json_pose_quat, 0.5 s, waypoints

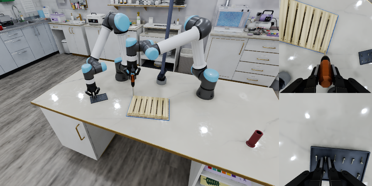R 463 -483 28, 0 0 -100, -76 65 0, 9. L 332 -158 218, 1 -1 -100, 50 -87 2, 29. Camera 1223 292 805, -73 -32 -60, -39 92 -3
{"right": {"position": [0.463, -0.483, 0.028], "rotation": [0.000, -0.417, 0.909, -0.002], "gripper": 0.009}, "left": {"position": [0.332, -0.158, 0.218], "rotation": [0.008, 0.966, 0.259, 0.001], "gripper": 0.029}}

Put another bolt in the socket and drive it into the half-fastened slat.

{"right": {"position": [0.463, -0.483, 0.027], "gripper": 0.000}, "left": {"position": [0.331, -0.158, 0.214], "rotation": [0.010, 0.966, 0.259, 0.002], "gripper": 0.010}}
